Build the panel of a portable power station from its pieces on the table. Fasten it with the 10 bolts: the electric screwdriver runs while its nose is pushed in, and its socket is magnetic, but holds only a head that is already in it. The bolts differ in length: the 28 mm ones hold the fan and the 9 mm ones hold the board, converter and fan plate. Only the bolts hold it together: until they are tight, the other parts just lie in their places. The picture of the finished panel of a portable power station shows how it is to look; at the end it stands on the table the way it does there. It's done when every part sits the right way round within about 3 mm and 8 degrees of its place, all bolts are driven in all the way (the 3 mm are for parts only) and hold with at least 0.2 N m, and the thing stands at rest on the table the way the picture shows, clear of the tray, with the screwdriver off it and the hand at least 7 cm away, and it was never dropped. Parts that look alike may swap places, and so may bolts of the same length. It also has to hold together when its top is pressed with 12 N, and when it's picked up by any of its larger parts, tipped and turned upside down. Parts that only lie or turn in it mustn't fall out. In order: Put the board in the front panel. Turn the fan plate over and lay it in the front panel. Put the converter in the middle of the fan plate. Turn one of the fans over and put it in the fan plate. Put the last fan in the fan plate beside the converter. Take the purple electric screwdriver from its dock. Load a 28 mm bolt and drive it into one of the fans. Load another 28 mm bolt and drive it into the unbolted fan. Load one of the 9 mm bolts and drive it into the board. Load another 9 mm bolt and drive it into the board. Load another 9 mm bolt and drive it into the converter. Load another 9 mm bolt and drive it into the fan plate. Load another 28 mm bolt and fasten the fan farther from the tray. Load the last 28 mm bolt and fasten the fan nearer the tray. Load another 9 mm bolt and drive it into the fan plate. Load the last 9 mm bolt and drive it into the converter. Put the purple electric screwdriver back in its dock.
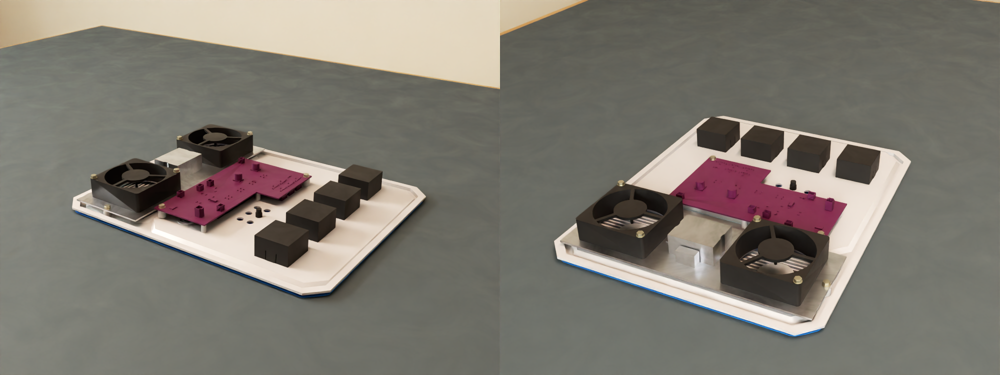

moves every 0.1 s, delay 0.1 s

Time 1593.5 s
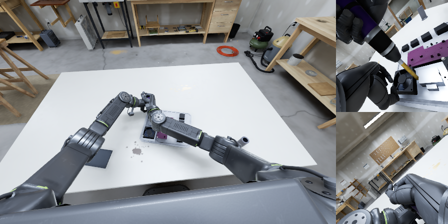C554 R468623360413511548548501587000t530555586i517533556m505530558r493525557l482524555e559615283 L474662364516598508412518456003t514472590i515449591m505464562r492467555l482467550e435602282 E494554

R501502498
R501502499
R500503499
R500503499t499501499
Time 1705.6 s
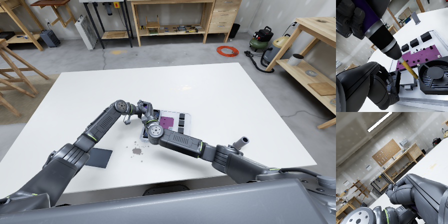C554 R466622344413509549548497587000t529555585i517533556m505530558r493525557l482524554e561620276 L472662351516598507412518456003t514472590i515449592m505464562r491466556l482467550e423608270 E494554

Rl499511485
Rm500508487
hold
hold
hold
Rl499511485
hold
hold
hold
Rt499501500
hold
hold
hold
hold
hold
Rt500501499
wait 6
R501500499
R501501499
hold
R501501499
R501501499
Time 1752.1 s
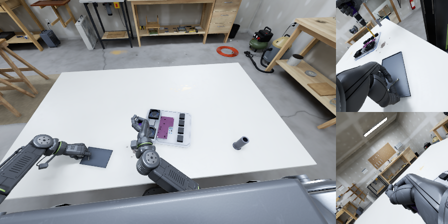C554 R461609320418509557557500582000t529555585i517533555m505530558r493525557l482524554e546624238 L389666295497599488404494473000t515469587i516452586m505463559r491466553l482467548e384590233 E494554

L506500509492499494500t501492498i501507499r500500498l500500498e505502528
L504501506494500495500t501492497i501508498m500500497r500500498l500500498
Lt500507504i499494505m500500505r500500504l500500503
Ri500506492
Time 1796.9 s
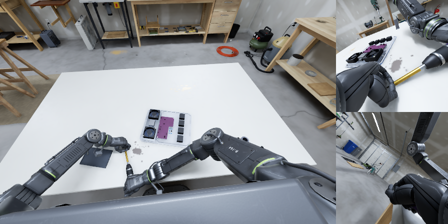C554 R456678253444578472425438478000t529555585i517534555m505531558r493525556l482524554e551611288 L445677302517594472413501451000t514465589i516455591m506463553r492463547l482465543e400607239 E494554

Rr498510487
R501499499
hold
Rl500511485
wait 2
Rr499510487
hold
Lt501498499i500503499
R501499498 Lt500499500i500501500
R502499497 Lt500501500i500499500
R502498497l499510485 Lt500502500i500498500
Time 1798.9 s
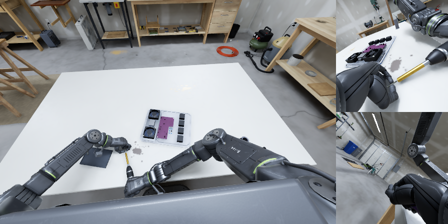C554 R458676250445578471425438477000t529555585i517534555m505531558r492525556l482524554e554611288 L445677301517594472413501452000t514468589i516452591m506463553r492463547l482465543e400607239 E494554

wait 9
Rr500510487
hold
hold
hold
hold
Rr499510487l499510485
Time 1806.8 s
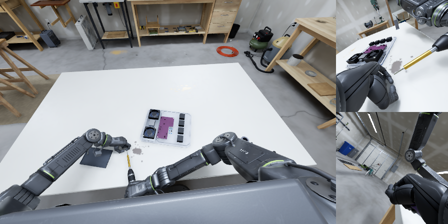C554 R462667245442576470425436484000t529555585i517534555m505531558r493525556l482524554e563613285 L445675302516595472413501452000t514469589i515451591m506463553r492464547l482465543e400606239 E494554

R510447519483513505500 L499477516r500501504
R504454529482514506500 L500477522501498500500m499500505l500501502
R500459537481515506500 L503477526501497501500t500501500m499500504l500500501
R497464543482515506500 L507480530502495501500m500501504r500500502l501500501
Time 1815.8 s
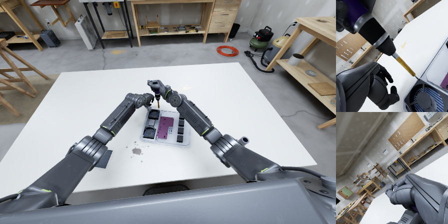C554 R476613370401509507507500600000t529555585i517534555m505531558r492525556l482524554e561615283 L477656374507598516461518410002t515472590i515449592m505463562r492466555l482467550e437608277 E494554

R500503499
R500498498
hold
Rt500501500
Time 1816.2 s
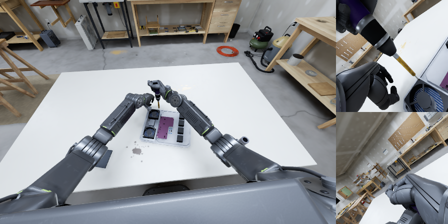C554 R476614370401510507507500600000t529555585i517534555m505531558r492525556l482524554e561615283 L477656374507598516461518410002t515472590i515449592m505463562r492466555l482467550e437608277 E494554

R500498499
Rm500508487
hold
hold
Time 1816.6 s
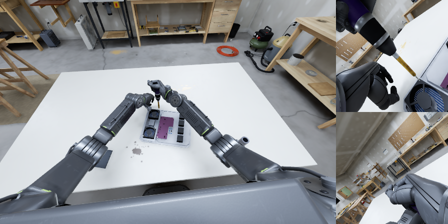C554 R476613370401510507507500600000t529555586i517534555m505531558r492525556l482524554e561615282 L477656374507598516461518410002t515472590i515449592m505463562r492466555l482467550e437608277 E494554

hold
hold
Rl499511485
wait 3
R500497498r500510487
hold
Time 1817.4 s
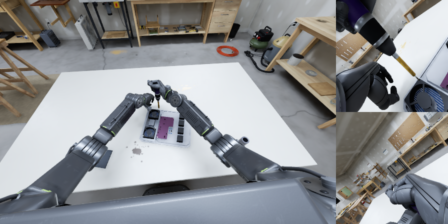C554 R476613370401509507507500600000t529555586i517534555m505531558r492525556l482524554e561615283 L477656374507598516461518410002t515472590i515449592m505463562r492466555l482467550e437608277 E494554

hold
R500497499
Rr499510487
hold
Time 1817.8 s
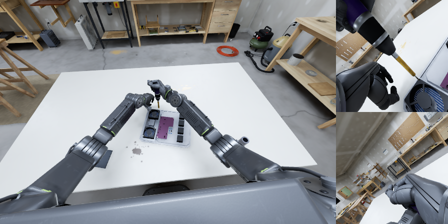C554 R476613370401509507507500600000t529555586i517534555m505531558r493525556l482524554e561615282 L477656374507598516461518410002t515472590i515449592m505463562r492466555l482467550e437608277 E494554

hold
Rt499500499l500511485
Rl499511485
Rr498510487l500511485
Rl499511485
hold
hold
Rt500501500
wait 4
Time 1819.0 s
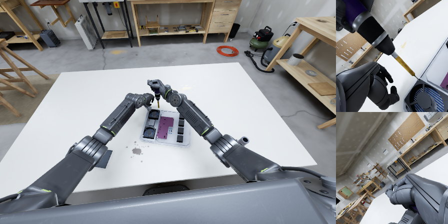C554 R476613370401509507507500600000t529555586i517534555m505531558r492525556l482524554e561615283 L477656374507598516461518410002t515472590i515449592m505463562r492466555l482467550e437608277 E494554

Rr499510487l499510485
hold
hold
hold
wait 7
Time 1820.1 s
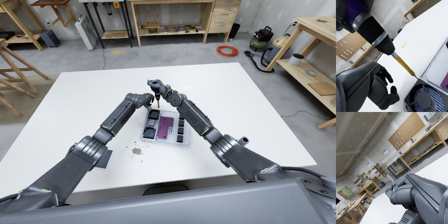C554 R476613370401509507507500600000t529555586i517534555m505531558r492525556l482524554e561615283 L477656374507598516461518410002t515472590i515449592m505463562r492466555l482467550e437608277 E494554

hold
hold
Rt500501499
hold
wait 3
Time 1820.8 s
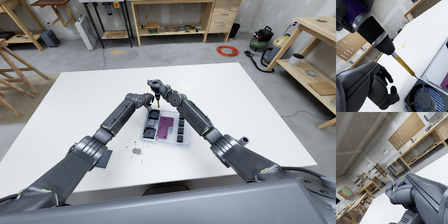C554 R476613370401509507507500600000t529555585i517534555m505531558r492525556l482524554e561615283 L477656374507598516461518410002t515472590i515449592m505463562r492466555l482467550e437608277 E494554

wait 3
Rm499507487
hold
hold
Rt500501500
hold
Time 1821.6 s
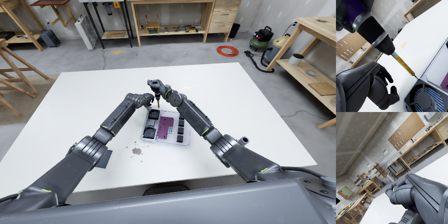C554 R476613370401509507507500600000t529555585i517534555m504531558r492525556l482524554e561615283 L477656374507598516461518410002t515472590i515449592m505463562r492466555l482467550e437608277 E494554

hold
Rr500510487
hold
hold
Rr499510487
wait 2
R501499499t499500499
Rl500511485
hold
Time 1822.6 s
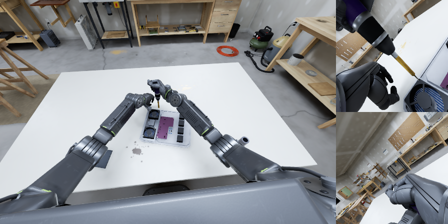C554 R476613370401509507507500600000t529555585i517534555m504531558r493525556l482524554e561615283 L477656374507598516461518410002t515472590i515449592m505463562r492466555l482467550e437608277 E494554

R501499499
R501500498
hold
Ri499506492
R500501498r498510487
Rt500501500
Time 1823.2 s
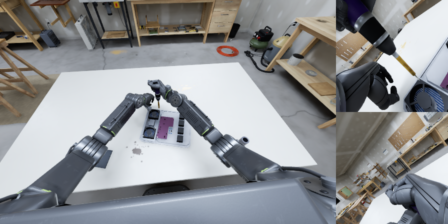C554 R476613370401509507507500600000t529555585i517534555m504531558r493525556l482524554e561615283 L477656374507598516461518410002t515472590i515449592m505463562r492466555l482467550e437608277 E494554

R500502499l499510485
R500502499
R501502499t500501500m500507487
R501503499r499510487
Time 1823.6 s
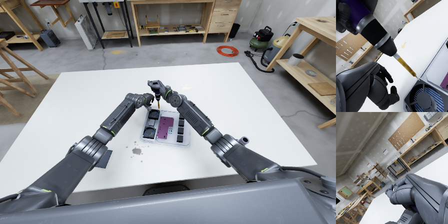C554 R476614370401509507507500600000t529555585i517534555m504531558r492525556l482524554e562615283 L477656374507598516461518410002t515472590i515449592m505463562r492466555l482467550e437608277 E494554

R501504499
R500505499
R500506499
R500506498
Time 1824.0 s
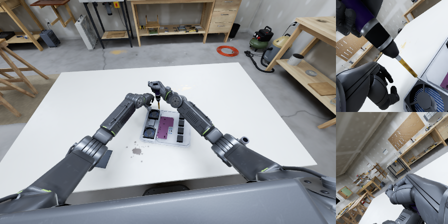C554 R476615370401509507507500600000t529555586i517534555m504531558r492525556l482524554e562615283 L477656374507598516461518410002t515472590i515449592m505463562r492466555l482467550e437608277 E494554

R501506499
R501506498
R500506499i500506493
R500506499
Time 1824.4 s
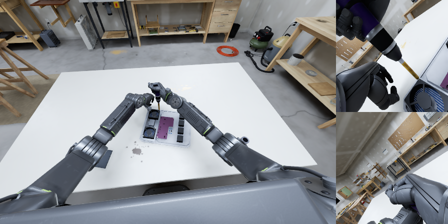C554 R476618370401509507507500600000t529555586i517534555m504531558r492525556l482524554e563614284 L477656374507598516461518410002t515472590i515449592m505463562r492466555l482467550e437608277 E494554

R500506499t499501499
Rr500510487
R500497498
hold
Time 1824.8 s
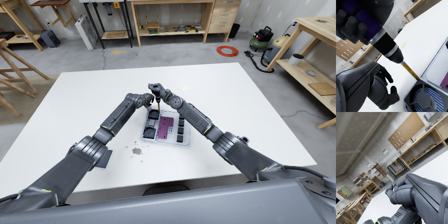C554 R476619370401510507507500600000t529555585i517534555m505531558r493525556l482524554e563613285 L477656374507598516461518410002t515472590i515449592m505463562r492466555l482467550e437608277 E494554

Rr499510487
hold
hold
hold
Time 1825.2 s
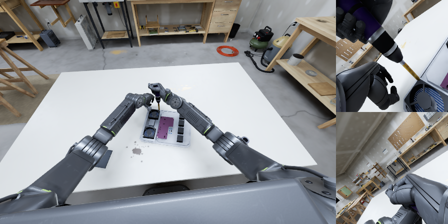C554 R476619370401510507507500600000t529555585i517534555m505531558r493525556l482524554e563613284 L477656374507598516461518410002t515472590i515449592m505463562r492466555l482467550e437608277 E494554

hold
hold
Rr498510487
hold
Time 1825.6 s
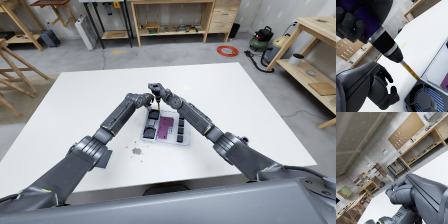C554 R476619370401510507507500600000t529555585i517534555m505531558r493525556l482524554e564614284 L477656374507598516461518410002t515472590i515449592m505463562r492466555l482467550e437608277 E494554

hold
hold
hold
hold
Rr499510487
hold
hold
hold
hold
hold
Rt499500500
hold
hold
hold
hold
Rt500501500
hold
hold
hold
hold
hold
Rt500501499
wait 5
Rt500501499
Rr500510487l500511485
Rl499511485
hold
Rr499510487
hold
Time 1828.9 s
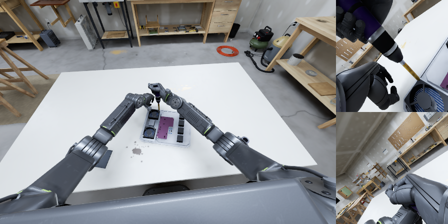C554 R476619370401509507507500600000t529555585i517534555m505531558r493525556l482524554e564613284 L477656374507598516461518410002t515472590i515449592m505463562r492466555l482467550e437608277 E494554

hold
Rt499500499
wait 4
R501499499t500501500
R501501499r498510487
R501503499
R500505499t500501500
R500506498
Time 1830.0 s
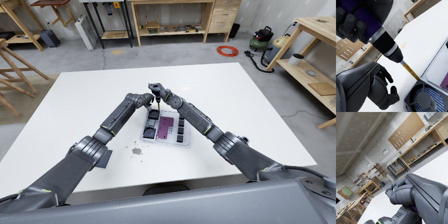C554 R476619370401509507507500600000t529555585i517534555m505531558r492525556l482524554e564613285 L477656374507598516461518410002t515472590i515449592m505463562r492466555l482467550e437608277 E494554

R500504498i499506493
R500502498
hold
Rr499510487
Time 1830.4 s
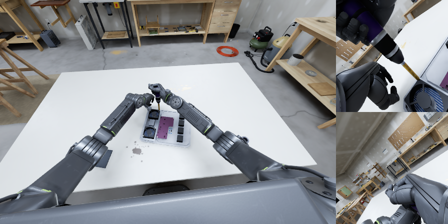C554 R476620371401510507507500600000t529555585i517534555m505531558r492525556l482524554e564613286 L477656374507598516461518410002t515472590i515449592m505463562r492466555l482467550e437608278 E494554

hold
hold
Rt499500500
R501501497
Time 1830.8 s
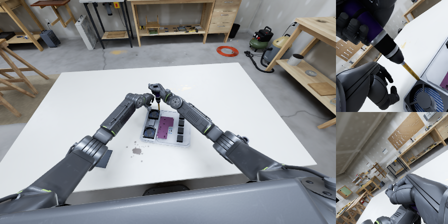C554 R476620371401510507507500600000t529555585i517534555m505531558r493525556l482524554e564613286 L477656374507598516461518410002t515472590i515449592m505463562r492466555l482467550e437608278 E494554

hold
hold
hold
hold
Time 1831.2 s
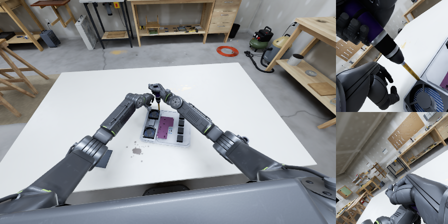C554 R476620371401510507507500600000t529555586i517534555m505531558r493525556l482524554e564613286 L477656374507598516461518410002t515472590i515449592m505463562r492466555l482467550e437608278 E494554

Rt500501500
hold
hold
R500501497
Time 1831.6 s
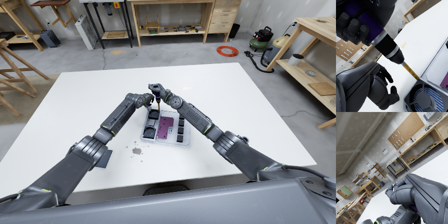C554 R476620371401510507507500600000t529555586i517534555m505531558r493525556l482524554e564613286 L477656374507598516461518410002t515472590i515449592m505463562r492466555l482467550e437608277 E494554

hold
hold
R501501497t500501499
hold
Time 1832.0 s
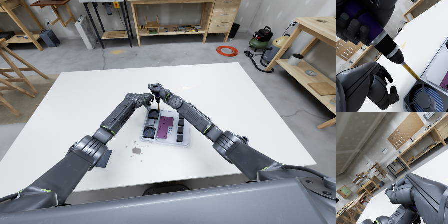C554 R476620371401510507507500600000t529555586i517534555m505531558r493525556l482524554e564613286 L477656374507598516461518410002t515472590i515449592m505463562r492466555l482467550e437608277 E494554

R501501497
hold
hold
Rt499501499
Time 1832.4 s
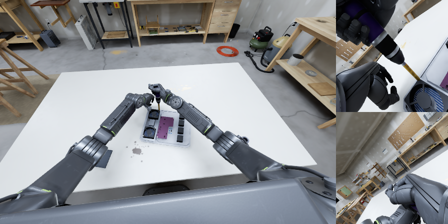C554 R476620371401510507507500600000t529555586i517534555m505531558r493525556l482524554e564613286 L477656374507598516461518410002t515472590i515449592m505463562r492466555l482467550e437608277 E494554

hold
R500502497
hold
R501501498
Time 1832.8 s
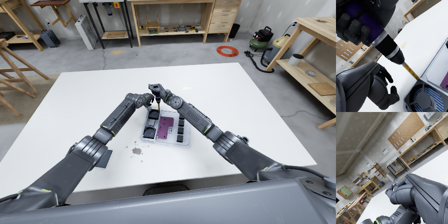C554 R476620370401510507507500600000t529555585i517534555m505531558r493525556l482524554e564613286 L477656374507598516461518410002t515472590i515449592m505463562r492466555l482467550e437608277 E494554

hold
hold
R501501497
hold
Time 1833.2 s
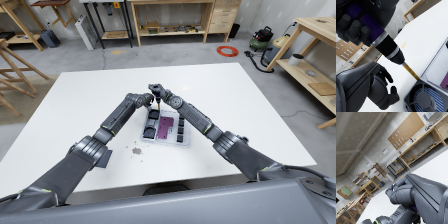C554 R476620371401510507507500600000t529555585i517534555m505531558r493525556l482524554e564613286 L477656374507598516461518410002t515472590i515449592m505463562r492466555l482467550e437608277 E494554

hold
R500501497500499500500
Rm499508487
hold
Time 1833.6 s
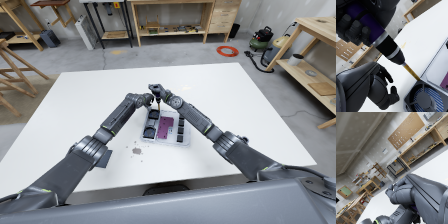C554 R476621371401510507507500600000t529555585i517534555m505531558r493525556l482524554e564613286 L477656374507598516461518410002t515472590i515449592m505463562r492466555l482467550e437608277 E494554

R501501498500500500500
hold
R501502497
hold
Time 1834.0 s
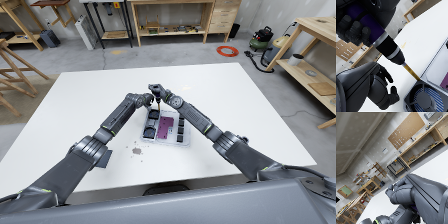C554 R476621371401510507507500600000t529555585i517534555m505531558r493525556l482524554e563613286 L477656374507598516461518410002t515472590i515449592m505463562r492466555l482467550e437608277 E494554

hold
hold
Rt499500500
hold
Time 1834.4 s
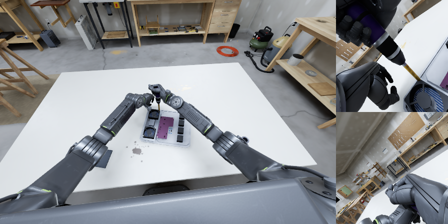C554 R476621370401510507507500600000t529555585i517534555m505531558r493525556l482524554e563613285 L477656374507598516461518410002t515472590i515449592m505463562r492466555l482467550e437608277 E494554

hold
hold
R501502498
Rt500500499
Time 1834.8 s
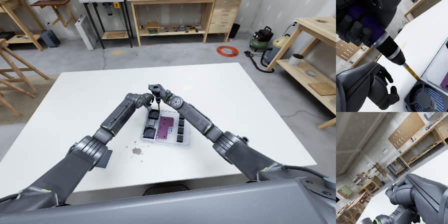C554 R476621370401510507507500600000t529555586i517534555m505531558r493525556l482524554e563613285 L477656374507598516461518410002t515472590i515449592m505463562r492466555l482467550e437608277 E494554

hold
hold
Rt500501500
hold
